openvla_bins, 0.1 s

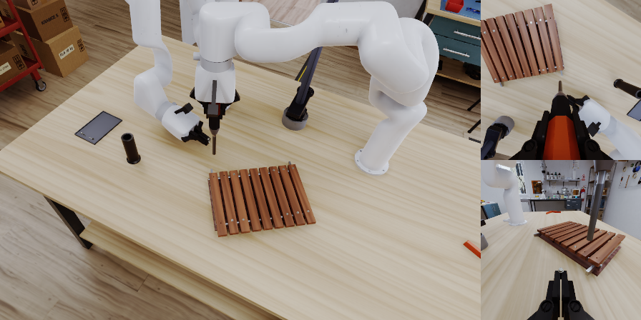R -129 -75 1085, 82 57 -9, -52 65 -56, 2. L -70 -140 860, -8 60 79, -100 -6 -6, 30. Camera 887, 8 -62 -78

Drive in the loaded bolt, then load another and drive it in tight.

128 128 128 128 128 128 0 124 114 134 128 129 129 0
